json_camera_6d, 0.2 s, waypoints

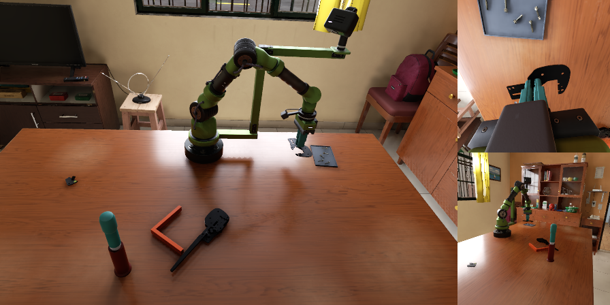R 298 -39 1218, -5 79 61, 19 60 -77, 7. Camera 797, 5 -79 -61
{"arm": {"position": [0.298, -0.039, 1.218], "rotation": [0.981, -0.080, 0.178, 0.190, 0.603, -0.774], "gripper": 0.007}}

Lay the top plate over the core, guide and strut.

{"arm": {"position": [0.298, -0.040, 1.217], "rotation": [0.981, -0.080, 0.177, 0.189, 0.603, -0.775], "gripper": 0.000}}
